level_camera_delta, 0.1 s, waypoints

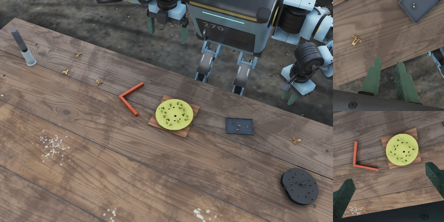R -13 692 814, 0 100 0, 90 0 -44, 110. L 421 879 672, 0 100 1, -46 -1 89, 22. Base. Camera 1068, -2 82 58, 100 3 0

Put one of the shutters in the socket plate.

R500500500 L513523487499510500500 B500500500
